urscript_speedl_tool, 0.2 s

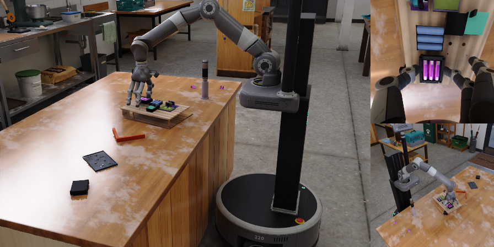R -235 666 1920, 1 100 -1, -52 0 -86, 53, tips 0 -42 176, 30 95 176, 0 35 178, -30 94 176. Base. Camera 751, -1 39 92, 100 2 0

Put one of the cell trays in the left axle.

speedl(in_tool([-0.002, -0.005, 0.019, 0.05, 0.01, 0.05]), a=5)
rq_move(190)
set_thumb([0.000, 0.000, 0.000])
set_index([0.000, 0.000, 0.000])
set_middle([0.000, 0.000, 0.000])
set_ring([0.000, 0.000, 0.000])
set_base([0.000, 0.000, 0.00])
